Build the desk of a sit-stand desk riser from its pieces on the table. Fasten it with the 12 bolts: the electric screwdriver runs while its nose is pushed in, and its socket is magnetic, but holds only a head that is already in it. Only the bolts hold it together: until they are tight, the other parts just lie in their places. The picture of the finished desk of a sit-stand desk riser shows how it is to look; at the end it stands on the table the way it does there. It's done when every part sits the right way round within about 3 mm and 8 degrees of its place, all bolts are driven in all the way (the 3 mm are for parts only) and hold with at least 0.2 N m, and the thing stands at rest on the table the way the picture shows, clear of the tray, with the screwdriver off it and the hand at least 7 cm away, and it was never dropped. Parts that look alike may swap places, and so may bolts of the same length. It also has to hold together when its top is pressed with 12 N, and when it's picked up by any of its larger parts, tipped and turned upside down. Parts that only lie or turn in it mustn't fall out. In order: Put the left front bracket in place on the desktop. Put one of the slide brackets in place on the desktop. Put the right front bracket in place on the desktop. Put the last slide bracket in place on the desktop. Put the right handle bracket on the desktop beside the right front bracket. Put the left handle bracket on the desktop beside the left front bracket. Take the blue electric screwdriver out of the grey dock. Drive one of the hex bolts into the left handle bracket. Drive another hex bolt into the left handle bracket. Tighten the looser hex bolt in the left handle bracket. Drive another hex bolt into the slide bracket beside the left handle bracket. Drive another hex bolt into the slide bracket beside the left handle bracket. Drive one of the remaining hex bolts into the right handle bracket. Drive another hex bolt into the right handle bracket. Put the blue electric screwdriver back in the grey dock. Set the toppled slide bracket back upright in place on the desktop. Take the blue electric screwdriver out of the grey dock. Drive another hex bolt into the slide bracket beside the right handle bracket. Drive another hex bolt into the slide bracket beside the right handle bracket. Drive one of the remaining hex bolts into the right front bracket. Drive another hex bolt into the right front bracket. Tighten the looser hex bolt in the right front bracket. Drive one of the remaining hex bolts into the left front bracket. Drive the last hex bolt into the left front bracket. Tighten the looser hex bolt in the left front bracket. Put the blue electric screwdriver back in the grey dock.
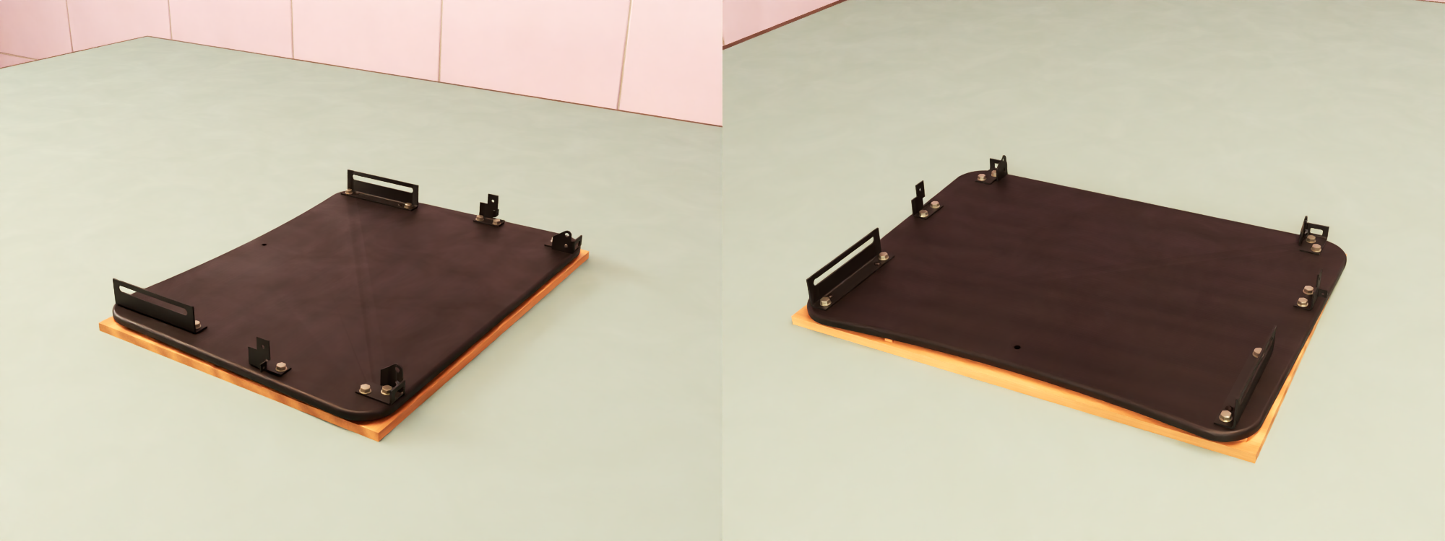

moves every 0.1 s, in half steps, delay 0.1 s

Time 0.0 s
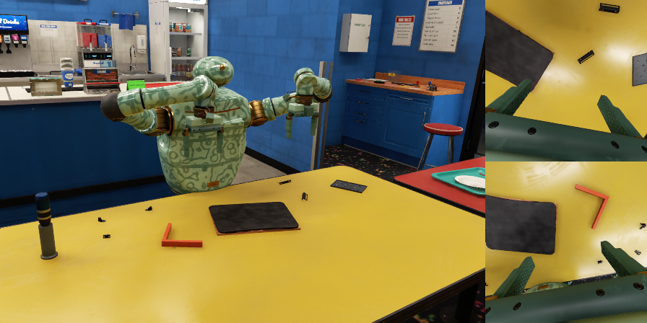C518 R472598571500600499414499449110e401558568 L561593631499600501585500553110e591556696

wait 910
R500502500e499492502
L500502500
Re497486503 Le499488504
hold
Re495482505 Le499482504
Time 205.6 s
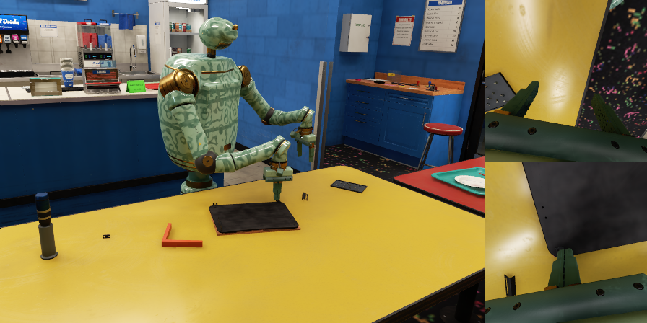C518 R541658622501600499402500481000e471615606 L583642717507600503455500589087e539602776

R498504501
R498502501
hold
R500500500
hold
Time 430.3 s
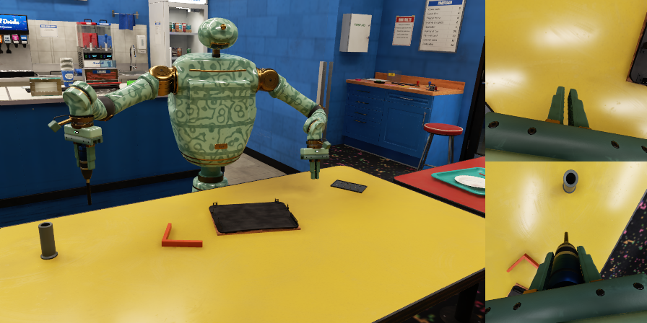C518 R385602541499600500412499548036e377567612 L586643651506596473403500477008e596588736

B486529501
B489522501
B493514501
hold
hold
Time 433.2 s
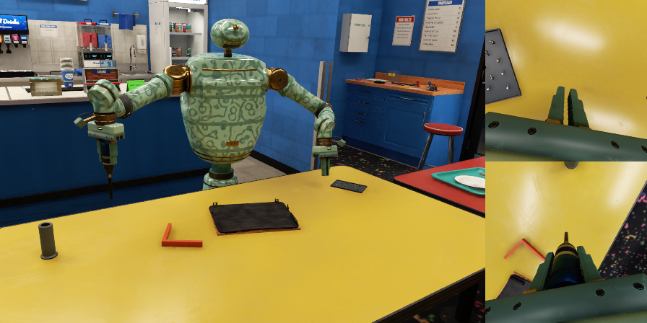C518 R396602553499600500412499548036e388567623 L599645666508596475422491439008e606587750

L515512517498428515500
L515512517498426515503
L517512518496426516503e489508513
L517512518495428514497
L517510518497428513500
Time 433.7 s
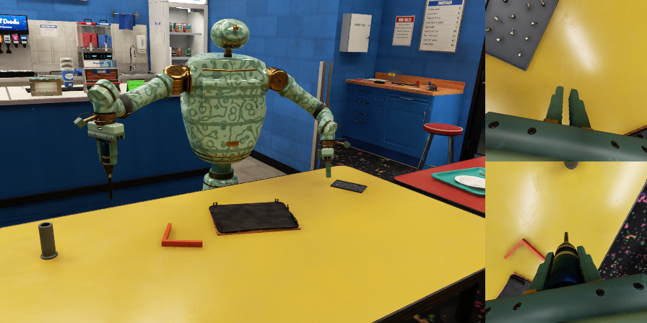C518 R396602553499600500412499548036e388567623 L603648672510597479482481404011e604589754

L517508516497428513500
L517508516495426514500e489510511
L517508518495426512500
L517506518497426511500
L517506516497426511500e488512507
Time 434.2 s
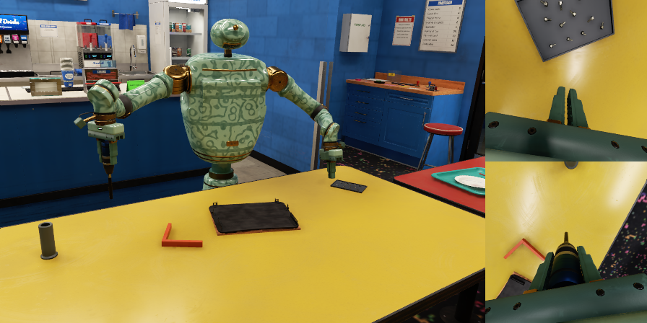C518 R396602553499600500412499548036e388567623 L607651676511598482551479416006e601591757

L517506516495426512500
L517502518494428510500
L515500519494426510500e490510509
L515502517494426510500
L515504517494426510500
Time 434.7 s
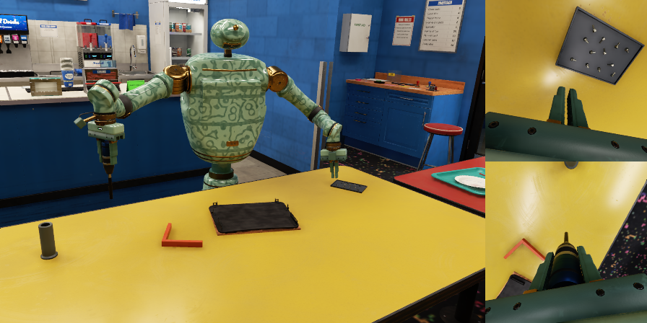C518 R396602553499600500412499548036e388567623 L611652680512598486595484471006e598593760

L515508519494426510500e483514505
L515514519494428508500
L515516517494428508500
L517518516494426508500e477524500
L517520516494426508500
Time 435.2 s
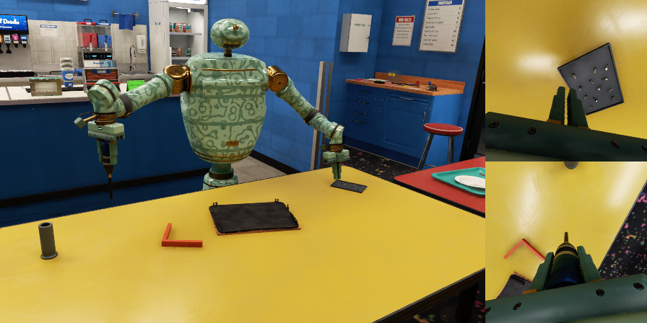C518 R396602553499600500412499548036e388567623 L615655683512599489591493540006e594597761

L514520515493430506500
L512516513495442503500
L509512510497460503500
L506508507499476502500
hold
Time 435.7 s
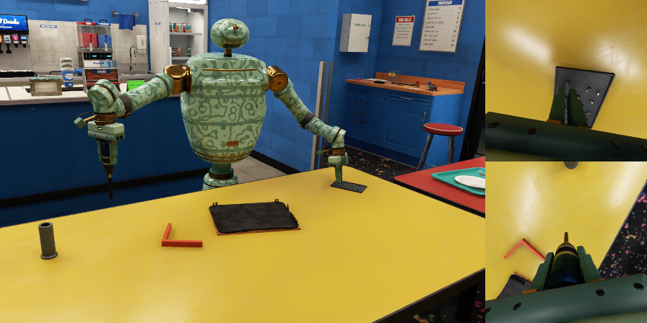C518 R396602553499600500412499548036e388567623 L619659686513599491558500581006e588603761

hold
hold
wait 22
L500504500498496501500
L502514499498490501500
L502520499499490498500
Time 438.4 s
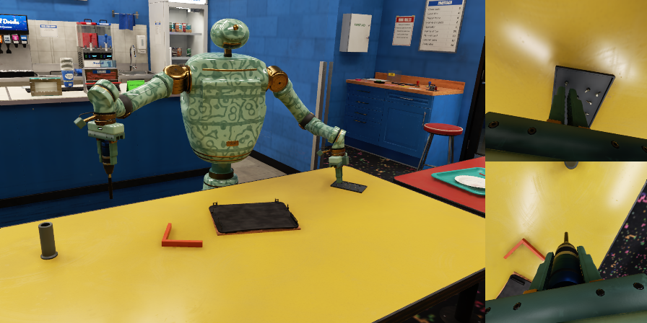C518 R396602553499600500412499548036e388567623 L619660686513599491556501583006e588603761

L500518500
L500510500500498500500
hold
hold
hold
